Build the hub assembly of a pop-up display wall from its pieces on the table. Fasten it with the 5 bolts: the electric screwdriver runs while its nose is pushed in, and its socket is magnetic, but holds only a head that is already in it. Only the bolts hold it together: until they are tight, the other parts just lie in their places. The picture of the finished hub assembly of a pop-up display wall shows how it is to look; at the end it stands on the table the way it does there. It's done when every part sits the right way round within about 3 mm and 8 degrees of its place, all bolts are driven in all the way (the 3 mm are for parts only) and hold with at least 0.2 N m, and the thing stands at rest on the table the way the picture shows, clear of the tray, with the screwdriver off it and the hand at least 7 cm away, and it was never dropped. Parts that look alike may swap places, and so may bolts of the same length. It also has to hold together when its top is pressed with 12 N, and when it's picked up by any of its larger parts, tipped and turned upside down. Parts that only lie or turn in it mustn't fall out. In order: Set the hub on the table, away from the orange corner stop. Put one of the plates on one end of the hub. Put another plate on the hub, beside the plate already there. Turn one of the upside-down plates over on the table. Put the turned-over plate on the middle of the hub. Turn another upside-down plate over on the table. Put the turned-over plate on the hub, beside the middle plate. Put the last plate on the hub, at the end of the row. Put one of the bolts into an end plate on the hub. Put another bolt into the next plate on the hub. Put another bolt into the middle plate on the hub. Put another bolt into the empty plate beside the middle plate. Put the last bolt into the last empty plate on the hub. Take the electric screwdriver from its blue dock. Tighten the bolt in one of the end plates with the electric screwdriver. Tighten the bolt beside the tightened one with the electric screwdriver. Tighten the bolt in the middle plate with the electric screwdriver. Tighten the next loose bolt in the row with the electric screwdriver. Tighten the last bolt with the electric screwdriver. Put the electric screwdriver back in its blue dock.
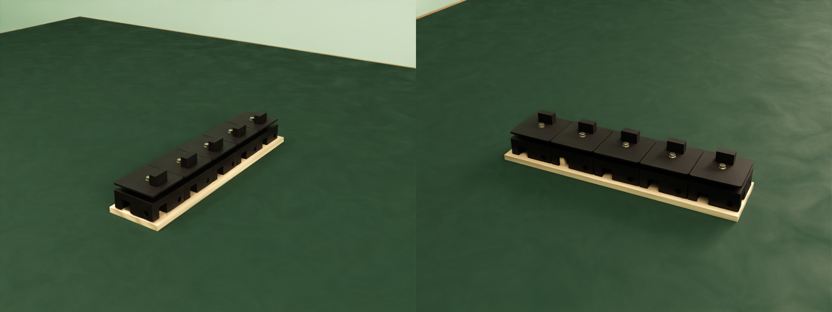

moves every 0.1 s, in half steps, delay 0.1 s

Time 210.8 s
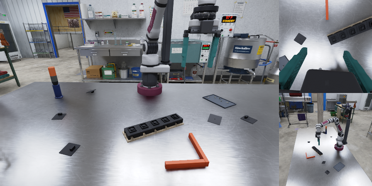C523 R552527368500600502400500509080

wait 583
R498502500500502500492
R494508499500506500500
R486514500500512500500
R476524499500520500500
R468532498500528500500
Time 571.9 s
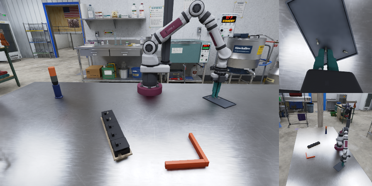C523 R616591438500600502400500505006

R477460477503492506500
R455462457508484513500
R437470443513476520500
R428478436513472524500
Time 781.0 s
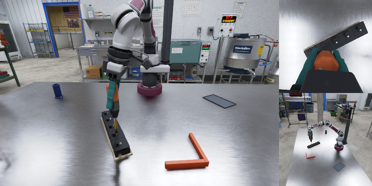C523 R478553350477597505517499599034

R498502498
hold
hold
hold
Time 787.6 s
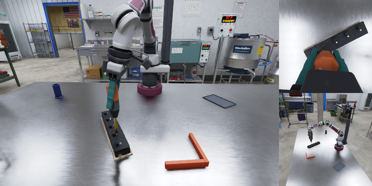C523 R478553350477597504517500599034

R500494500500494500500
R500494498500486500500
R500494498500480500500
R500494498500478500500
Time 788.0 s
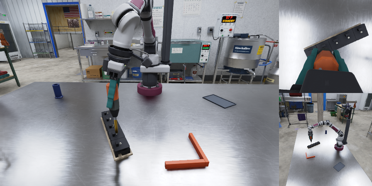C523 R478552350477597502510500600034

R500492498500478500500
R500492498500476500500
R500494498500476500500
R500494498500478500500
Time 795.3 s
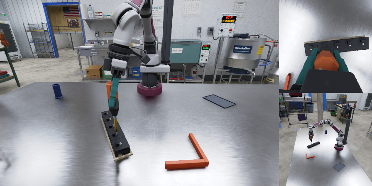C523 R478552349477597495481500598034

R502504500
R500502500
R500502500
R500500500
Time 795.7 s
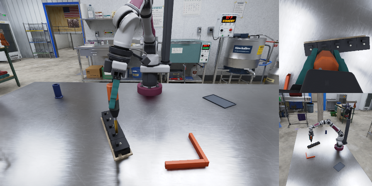C523 R478553349478597495481501598034

R500500498
R501500494
R499500492
hold
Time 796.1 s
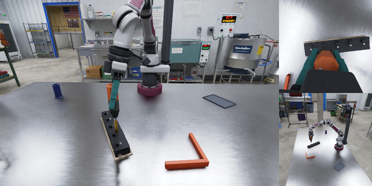C523 R478553349477597496481499598034

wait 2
R498500498
hold
R500502498
R500500498
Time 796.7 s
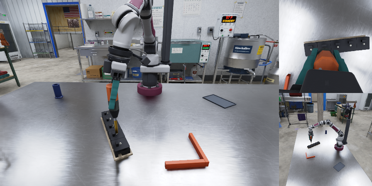C523 R478553348478597497481499598034

hold
R498498500
hold
R498498500
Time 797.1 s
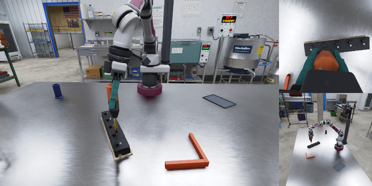C523 R478553348478597496481500598034

R500498502
hold
R500500502
hold
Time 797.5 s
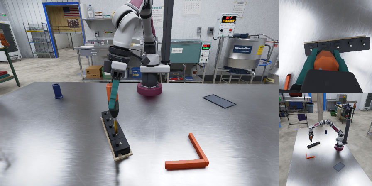C523 R477553349477597495481500598034

R498502502
hold
R498502500
R498502498
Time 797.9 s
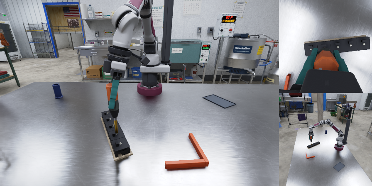C523 R477553349478597495481501598034

R499502496
R500502498
R502502498
R502502500
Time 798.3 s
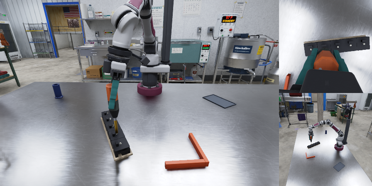C523 R478553349478597496481500598034

R500502502
hold
R498502500
hold
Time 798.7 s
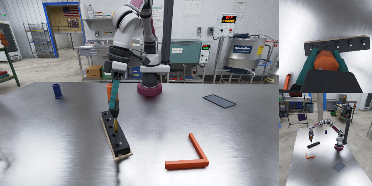C523 R478553349478597495481500598034

hold
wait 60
R500502502
hold
R500500502
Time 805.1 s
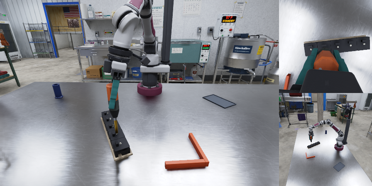C523 R478553349478597495481501598034

R500498502
hold
R500496500
hold
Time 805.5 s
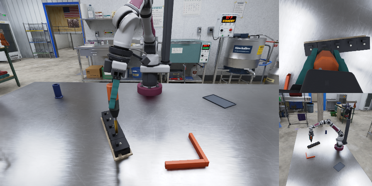C523 R478553349478597495481501598034

R498498498
hold
R500500500
R500500500
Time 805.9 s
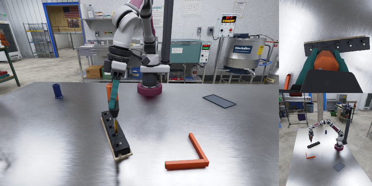C523 R478553349478597495481500598034

hold
R500502498
hold
R502502500
hold
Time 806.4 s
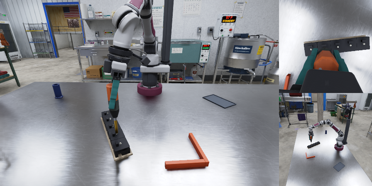C523 R478553349477597496481500598034

R500502502
hold
R498502502
R498502500
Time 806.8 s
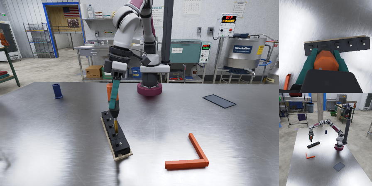C523 R478553349478597495481501598034

hold
hold
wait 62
R500500502
R500498502
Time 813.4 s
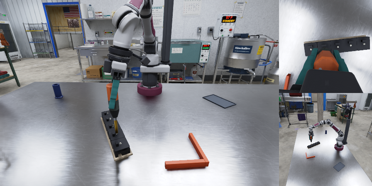C523 R478553349478597495481500598034

R502496502502496500500
R502494502502490500500
R502494502502484500500
R500494500500480500500
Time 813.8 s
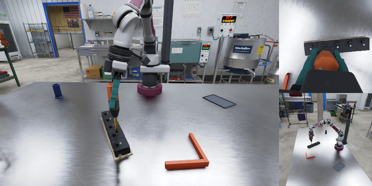C523 R478552349478597494478500597034

R498494498500478500500
R500494498502476500500
R500494498500476500500
R501492496500476500500
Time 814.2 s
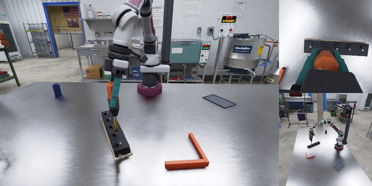C523 R478552349479597492462500593034

R502494498500480500500
R502494498500484500500
R500494500500490500500
R500494500
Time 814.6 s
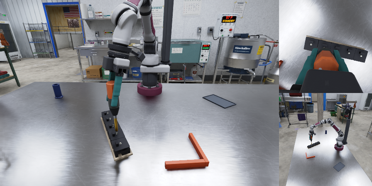C523 R478551348480597488449500586034

hold
R500496500
hold
hold
hold
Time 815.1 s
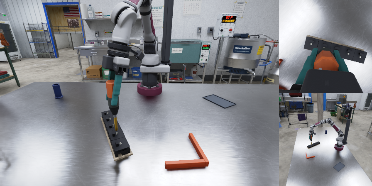C523 R478550348481597488447500585034

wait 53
R502500500
R502504498
R502508498
R500508498
R500506498
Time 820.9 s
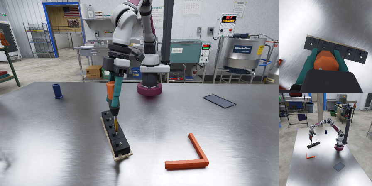C523 R478552348481597488447500585034

R502504500
hold
R500500500
hold
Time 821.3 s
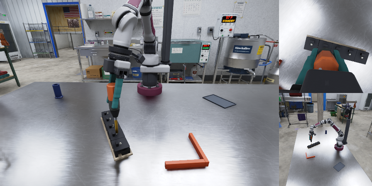C523 R478553348480597488447500585034

R500500498
R498500498
R497498495
hold
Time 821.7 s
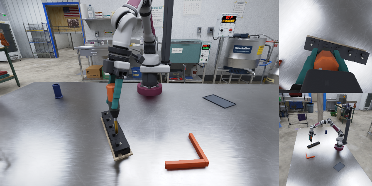C523 R478553347481597488447500585034

hold
R500500500
hold
hold
